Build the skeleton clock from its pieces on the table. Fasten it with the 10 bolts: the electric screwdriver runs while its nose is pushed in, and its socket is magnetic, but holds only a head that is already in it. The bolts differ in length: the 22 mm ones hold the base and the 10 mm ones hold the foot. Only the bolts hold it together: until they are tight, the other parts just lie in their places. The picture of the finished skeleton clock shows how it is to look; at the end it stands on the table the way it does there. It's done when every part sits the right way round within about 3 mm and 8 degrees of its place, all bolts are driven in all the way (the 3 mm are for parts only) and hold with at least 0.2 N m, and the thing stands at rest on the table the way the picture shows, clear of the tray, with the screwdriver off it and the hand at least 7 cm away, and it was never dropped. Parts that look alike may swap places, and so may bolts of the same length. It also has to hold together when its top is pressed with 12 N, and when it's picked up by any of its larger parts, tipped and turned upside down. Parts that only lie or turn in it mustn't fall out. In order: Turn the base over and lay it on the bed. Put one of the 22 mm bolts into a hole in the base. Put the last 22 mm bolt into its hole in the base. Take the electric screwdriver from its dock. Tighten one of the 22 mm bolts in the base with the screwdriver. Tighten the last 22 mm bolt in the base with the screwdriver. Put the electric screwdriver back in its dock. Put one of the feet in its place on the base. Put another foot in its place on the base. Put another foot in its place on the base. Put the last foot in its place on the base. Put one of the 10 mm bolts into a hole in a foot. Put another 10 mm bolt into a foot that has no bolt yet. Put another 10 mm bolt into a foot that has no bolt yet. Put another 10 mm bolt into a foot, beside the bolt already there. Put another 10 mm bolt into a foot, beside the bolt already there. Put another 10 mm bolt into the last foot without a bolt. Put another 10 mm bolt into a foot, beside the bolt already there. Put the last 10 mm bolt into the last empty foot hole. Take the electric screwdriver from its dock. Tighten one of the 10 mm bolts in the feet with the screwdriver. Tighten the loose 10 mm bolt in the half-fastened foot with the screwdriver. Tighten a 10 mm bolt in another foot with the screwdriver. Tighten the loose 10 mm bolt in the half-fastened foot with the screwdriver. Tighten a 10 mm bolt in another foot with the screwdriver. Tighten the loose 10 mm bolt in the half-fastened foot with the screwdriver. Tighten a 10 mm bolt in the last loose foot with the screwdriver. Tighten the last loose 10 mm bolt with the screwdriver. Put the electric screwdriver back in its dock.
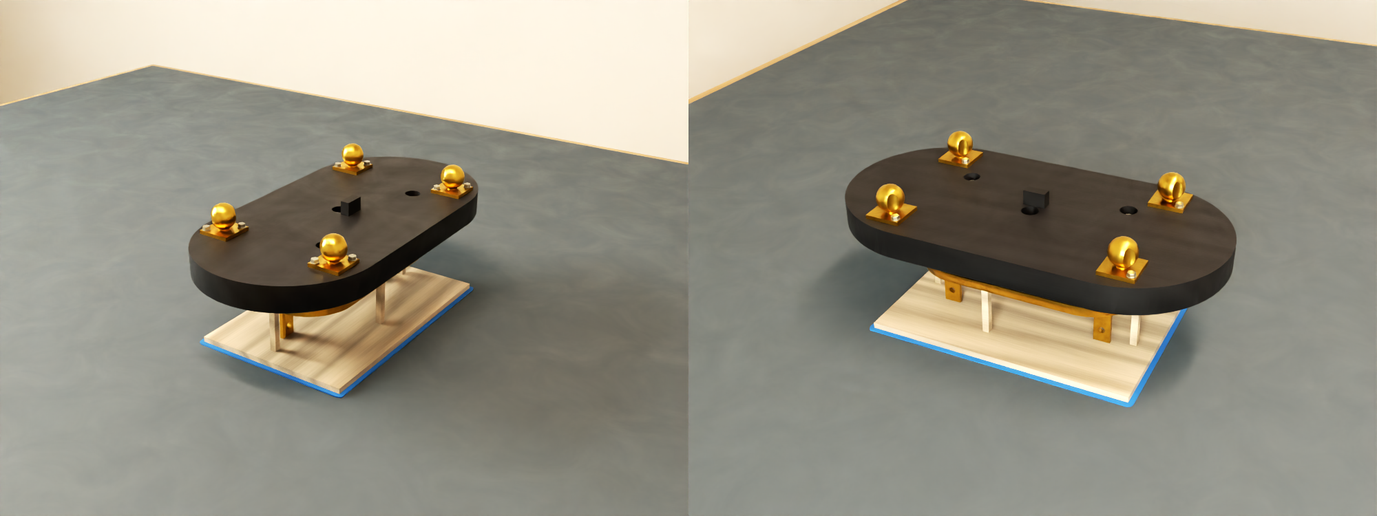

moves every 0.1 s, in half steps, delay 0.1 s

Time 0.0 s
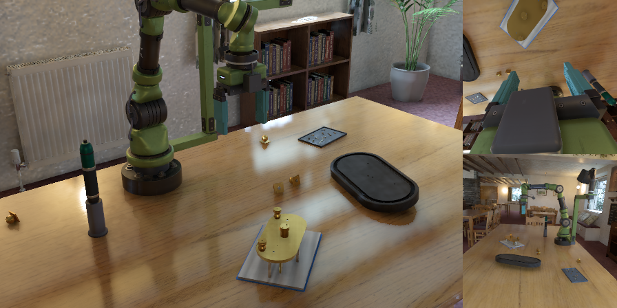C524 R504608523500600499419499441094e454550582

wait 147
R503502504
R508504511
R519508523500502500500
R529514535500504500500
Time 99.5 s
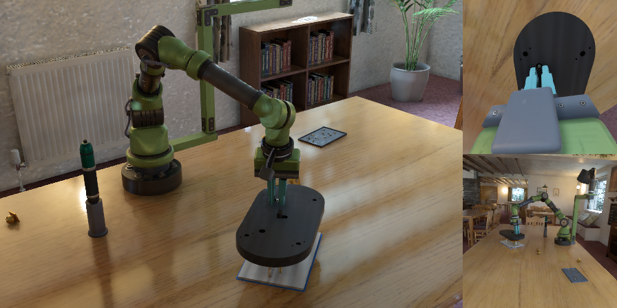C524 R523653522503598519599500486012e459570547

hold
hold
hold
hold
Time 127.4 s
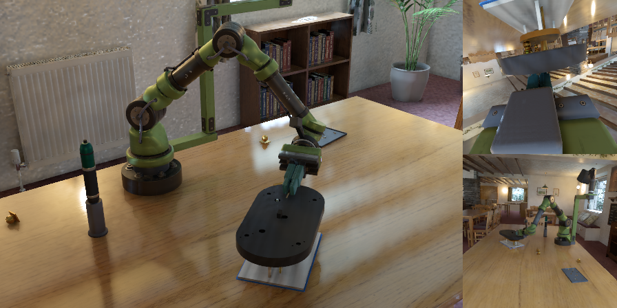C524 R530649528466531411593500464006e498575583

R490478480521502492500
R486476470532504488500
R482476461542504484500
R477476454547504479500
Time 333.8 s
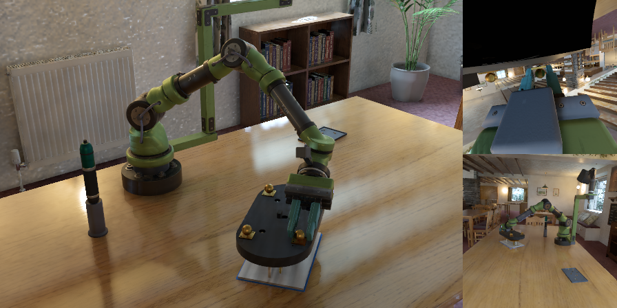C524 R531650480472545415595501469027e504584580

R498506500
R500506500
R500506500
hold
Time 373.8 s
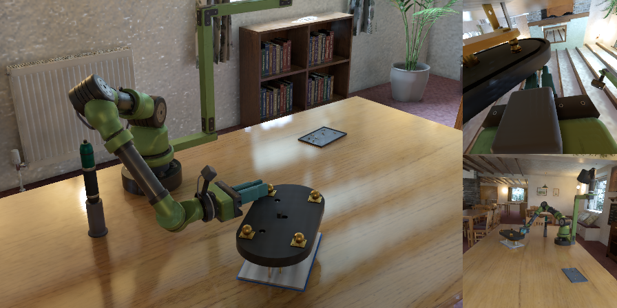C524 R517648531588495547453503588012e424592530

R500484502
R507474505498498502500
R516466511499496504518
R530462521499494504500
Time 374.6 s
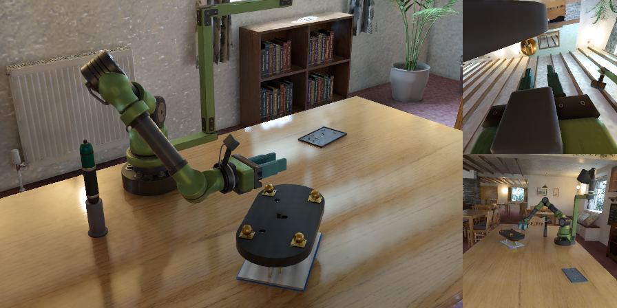C524 R528634539583502555444503583030e430581536

R570468566494484511500
R567478573492482510500
R564484577492482510500
R561490582492484510500
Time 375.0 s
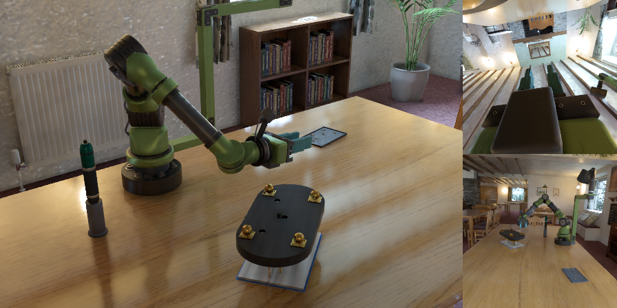C524 R543628555575513565434502575030e443573541

R559496586492484510500
R555504587492484510500
R550508588491484508500
R546512591489484508500
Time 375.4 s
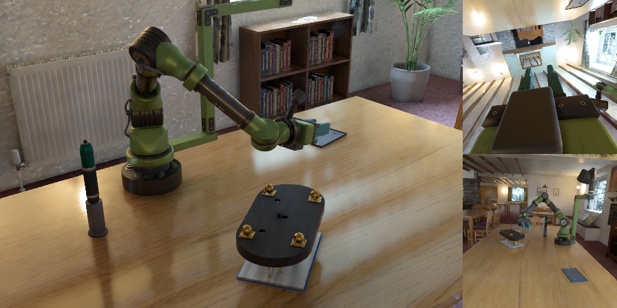C524 R556628574565522573425501566030e455570545

R543516596489484508500
R537520597491486508500
R531524596491486508500
R525526597491484506500
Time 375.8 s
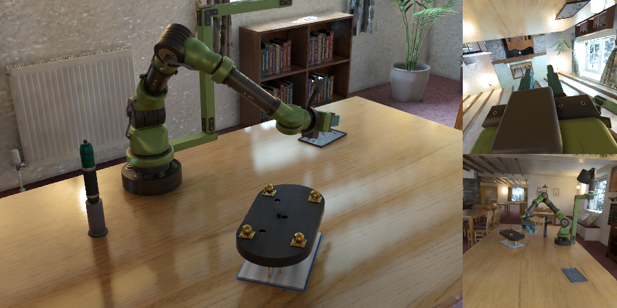C524 R565632595554531578417501556030e468570551

R519528598491486506500e548508525
R515532599489486506500
R511534598489486506500
R506540595491486506500
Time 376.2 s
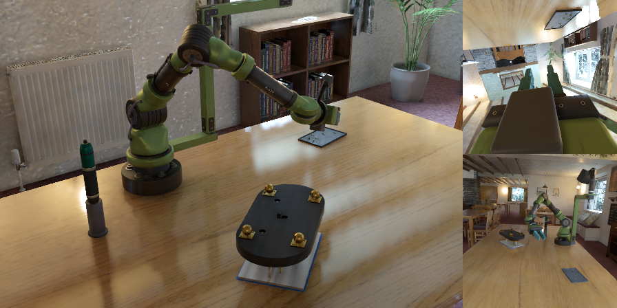C524 R569638617543540581411501546030e479572557

R503544591491486506500
R501548589491488504500
R497550588491488504500
R492554587491488504500
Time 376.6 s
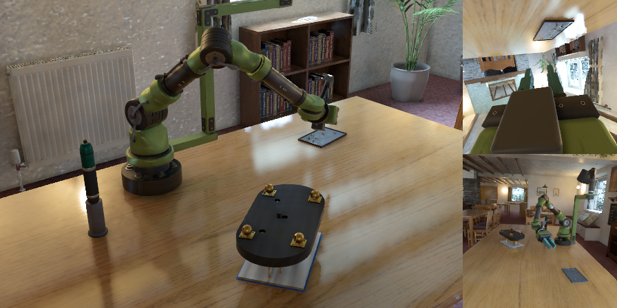C524 R569649637533547582407501537030e490575565

R490556583493488503500
R485558580493490503500
R484558576492490502500
R486552564492490502500
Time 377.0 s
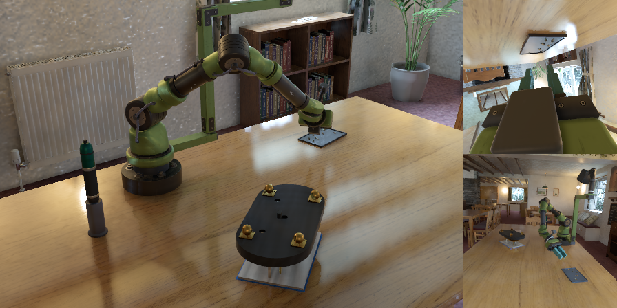C524 R567661656524552582404500528030e500581575

R487542549494494501500
R490530534496496501500
R494520522
R498508509
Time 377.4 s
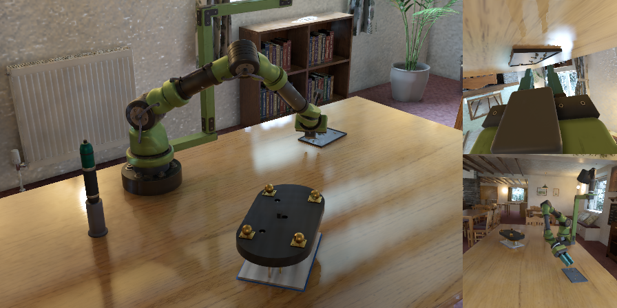C524 R564669665520556581403500524030e506587582

R500502502
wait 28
R500500500500500500481
hold
hold
hold
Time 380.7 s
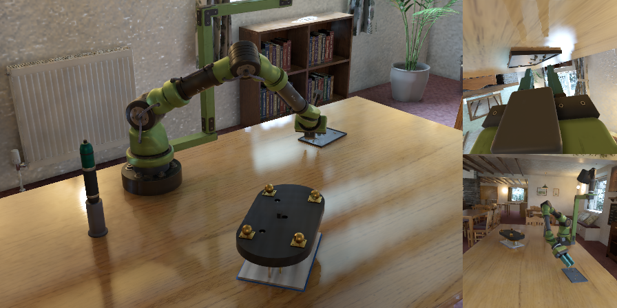C524 R564670666520556581403500524030e507588582

hold
hold
hold
R500504500500498500500
R500508500
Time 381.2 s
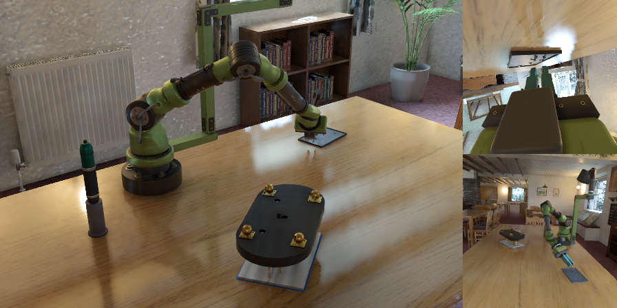C524 R564670666520556581403500524011e507588582

R502514502498498502500
R503518504498496502500
R500516502
R502514500
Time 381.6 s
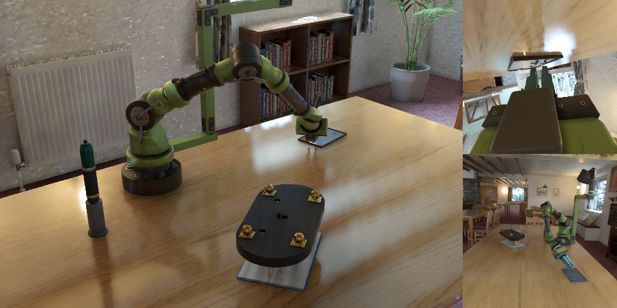C524 R565673666517556581402499521011e508589584

R502510500
R502506502
hold
hold
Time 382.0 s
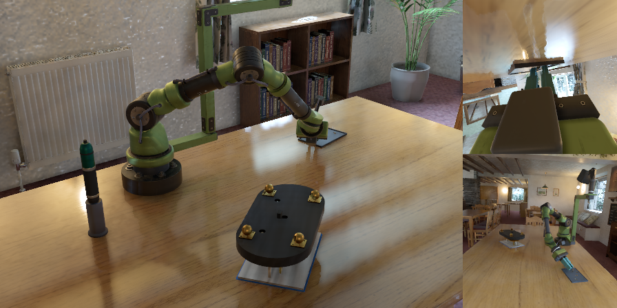C524 R565675666517556581402499521011e509591584

R500500500500498500489
hold
R500500500500500500500
hold
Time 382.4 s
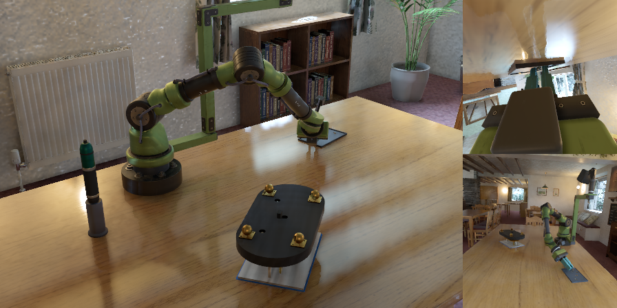C524 R565675666517556581402499520011e509591584

hold
hold
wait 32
R500498500
R500494500
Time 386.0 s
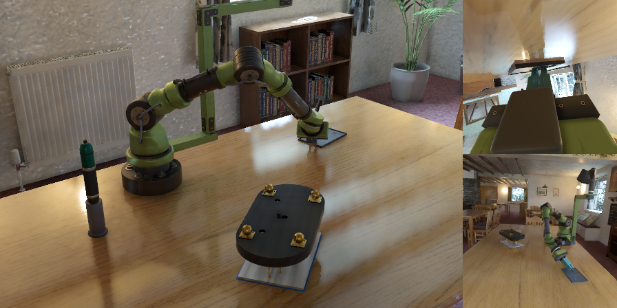C524 R565675666517556581402499521006e509591584

R497488496
R496482489
R494476477
R490470461e478474472
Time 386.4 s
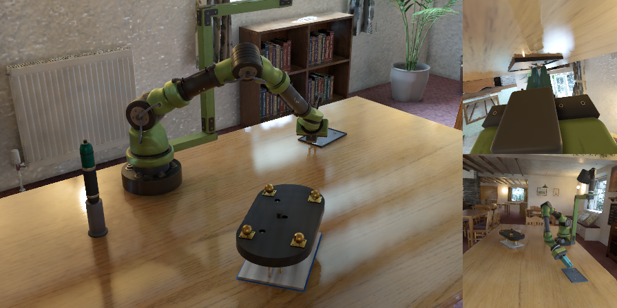C524 R564672665517556581402500521006e508589583

R487466441
R484466426500502500500
R482466416
R480468408
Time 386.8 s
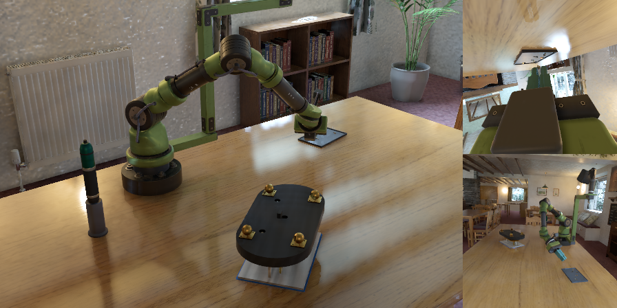C524 R561665651518556581402500522006e502582576

R480472404
R478476405500500500500
R476476405
R476474405
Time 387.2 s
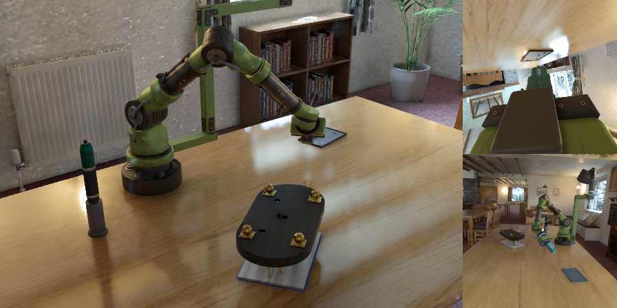C524 R556659630519556580403500523006e491575567

R477474403500502500500
R477476401
R477478401
R477480401502500500500
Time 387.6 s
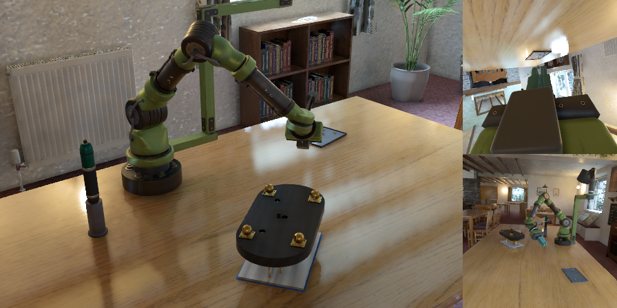C524 R551653608520557580403500524006e482571561

R478482398
R480482398500502500500
R479484400
R477486401e475514466
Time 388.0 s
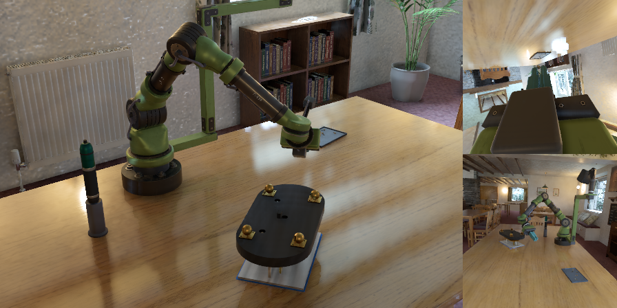C524 R546649586521556580403500525006e475570555

R477488401
R477490403502502500500
R477494403
R478496405
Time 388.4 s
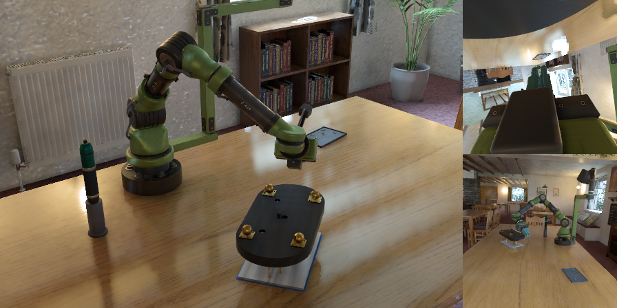C524 R541646564521556580403500526006e470574548

R481498410
R485502421500502500500
R488510437
R491516453
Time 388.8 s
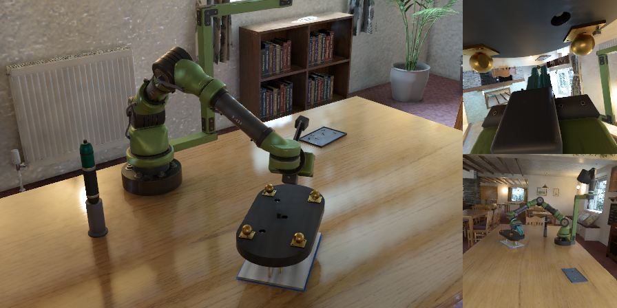C524 R537646545522556580404500527006e468581541

R492518471
R495518487
R499514496
R500510500
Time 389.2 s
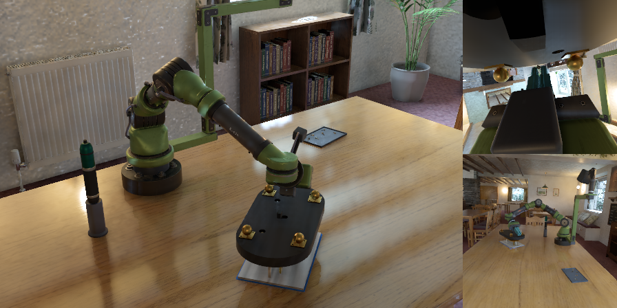C524 R536650539522556580404500527006e468585538

R498506500
R498504500500500500514
R498502500500500500507
hold
